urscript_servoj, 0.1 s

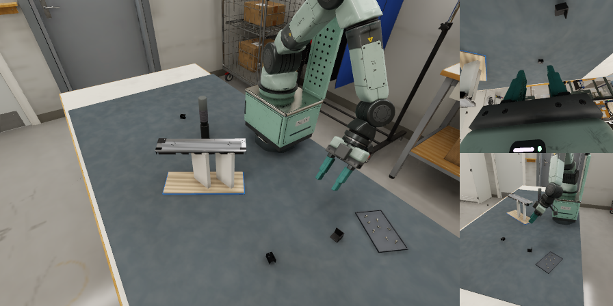R joints -72 38 11 114 -68 43 134, 190 414 952, 55 4 -84, -9 100 -1, 44. Camera 703 676 1482, -42 -64 -65, -84 55 0
servoj([-1.2620, 0.6682, 0.1979, 1.9876, -1.1931, 0.7505, 2.3368])
rq_move(136)

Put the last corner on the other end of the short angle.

servoj([-1.3630, 0.8291, 0.1581, 1.8729, -1.2644, 0.7864, 2.4580])
